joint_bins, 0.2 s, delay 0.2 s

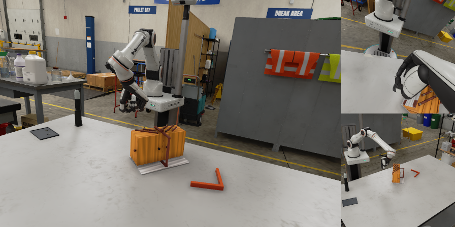R joints -27 46 67 -131 -122 81, 552 235 189, 9 -25 -96, -98 14 -13, 0, tips 24 56 155, 26 77 157, 9 62 101, -14 58 90, -30 56 81. Torso joints 532. Base. Camera 1235 927 503, -81 -51 -30, -56 83 10

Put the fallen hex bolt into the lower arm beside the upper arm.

128 128 128 128 128 128 0 128 128 128 128 128 128 128 128 128 128 128 128 128 128 128 128 135 109 128
